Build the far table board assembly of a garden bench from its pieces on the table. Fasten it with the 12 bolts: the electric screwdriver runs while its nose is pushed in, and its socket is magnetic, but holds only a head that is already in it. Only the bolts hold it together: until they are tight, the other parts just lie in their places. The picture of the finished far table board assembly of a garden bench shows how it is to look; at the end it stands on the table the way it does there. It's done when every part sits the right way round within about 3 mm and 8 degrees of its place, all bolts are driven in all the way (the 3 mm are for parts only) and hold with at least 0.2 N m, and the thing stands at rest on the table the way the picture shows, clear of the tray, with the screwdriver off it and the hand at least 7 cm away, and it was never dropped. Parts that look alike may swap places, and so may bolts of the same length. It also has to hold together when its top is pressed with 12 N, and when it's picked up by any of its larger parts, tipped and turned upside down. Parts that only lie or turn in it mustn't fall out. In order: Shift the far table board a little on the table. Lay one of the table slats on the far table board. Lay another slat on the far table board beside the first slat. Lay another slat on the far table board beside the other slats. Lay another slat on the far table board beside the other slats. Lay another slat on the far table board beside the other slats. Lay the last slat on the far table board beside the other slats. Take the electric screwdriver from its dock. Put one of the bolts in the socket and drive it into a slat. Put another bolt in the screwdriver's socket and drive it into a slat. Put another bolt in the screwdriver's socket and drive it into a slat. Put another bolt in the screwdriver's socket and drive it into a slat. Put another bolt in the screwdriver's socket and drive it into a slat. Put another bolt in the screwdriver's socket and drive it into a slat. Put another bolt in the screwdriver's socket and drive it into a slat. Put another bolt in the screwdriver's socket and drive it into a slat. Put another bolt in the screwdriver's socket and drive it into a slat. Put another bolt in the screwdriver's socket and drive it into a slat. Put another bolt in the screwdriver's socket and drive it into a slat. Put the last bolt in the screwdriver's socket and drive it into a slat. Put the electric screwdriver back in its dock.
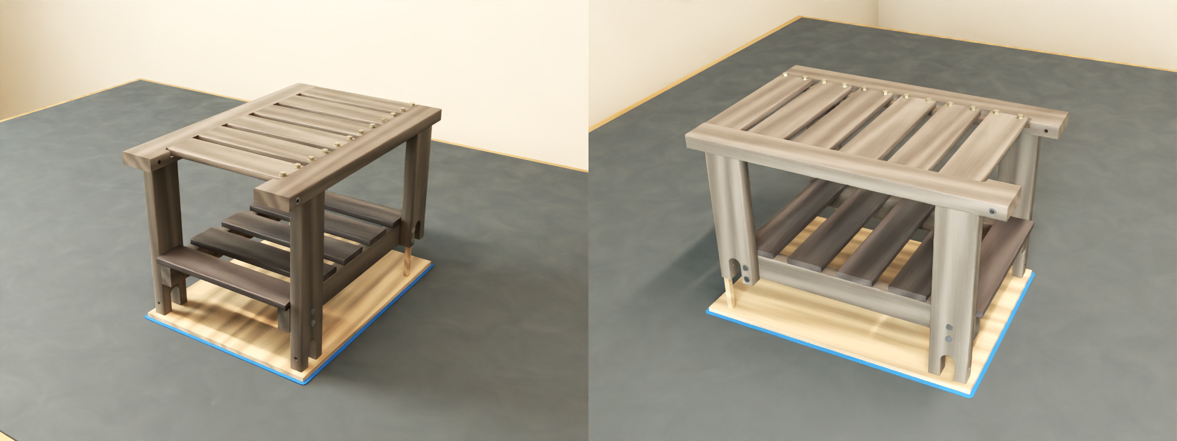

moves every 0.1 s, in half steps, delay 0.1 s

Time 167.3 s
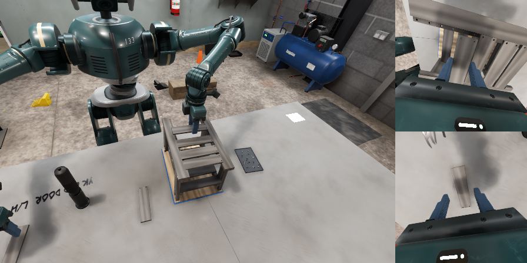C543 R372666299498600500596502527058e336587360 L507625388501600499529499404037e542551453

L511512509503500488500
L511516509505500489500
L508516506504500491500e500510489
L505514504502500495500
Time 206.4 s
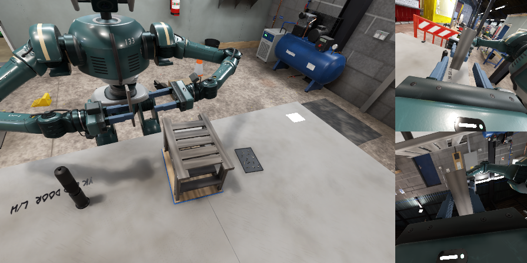C543 R457599376592500540460500592037e332605366 L472595384409505459459492591058e551589475

L496498498496500500500
L498500499
hold
hold
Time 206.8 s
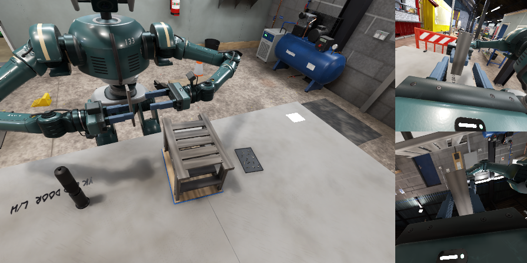C543 R457599376592500540460501592037e332605366 L470594383409501459459500591058e550591473

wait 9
L495500498500500500494
L486500492
L472498485497502501500
L455496478497502503500
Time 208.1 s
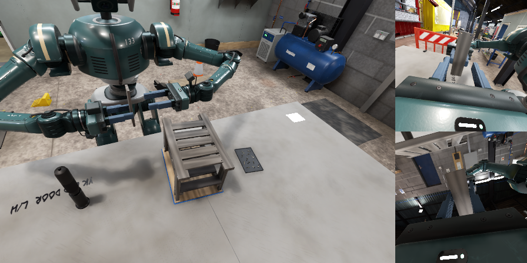C543 R457599376592500540460501592037e332605366 L468594382409501459459500591052e550591472

L450496475
L458498481
L471498487
L485500493
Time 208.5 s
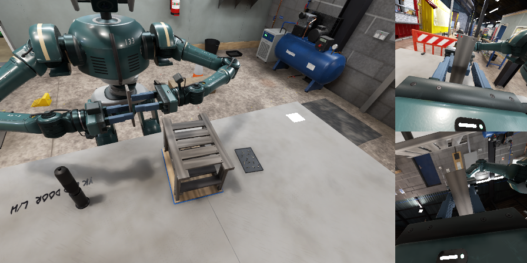C543 R457599375592500540460501592037e332605366 L459594377408499460460501592052e549594462

L495502498
hold
L498500499
L498500499500500500479
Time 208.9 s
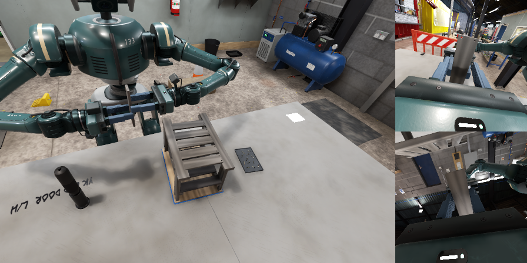C543 R457599376592500540460501592037e332605366 L456594376409499460460501591052e548594460

hold
hold
hold
hold
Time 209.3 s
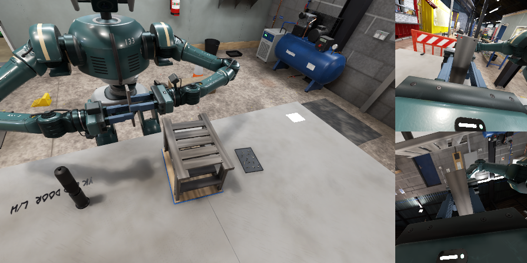C543 R457599375592500540460500592037e332605366 L456594376408499460460501592038e548594460

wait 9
R500500500500500500521
hold
hold
hold
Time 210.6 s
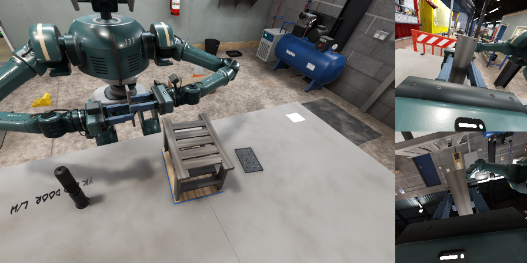C543 R457599376592500540460500592052e332605366 L456594376409499460460500591037e548594460

R496500498 L505500502
R489500495 L515500507
R476502489 L527504514509500500500
R460502482 L537514525534498498500
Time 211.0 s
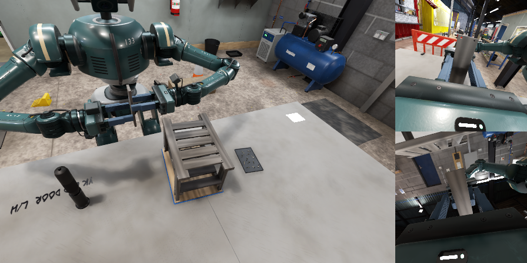C543 R456599375592500540460501592058e331605366 L458594377409499460460500591037e548594461

R449500477 L541522531560496498500
R451498478 L539524530576492497500e510424537
R462500483 L535526529584486494500
R478500490 L533528528587480493500
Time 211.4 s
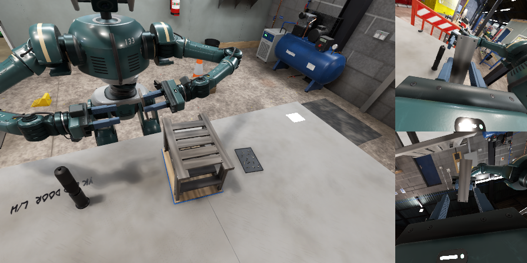C543 R446599371592500540460501592058e324603371 L466598384410517459456465583037e551582471

R493500497 L533530528584474494500
L536528527582468493500
R500498500 L536528527583462491500
L533528528579458489500
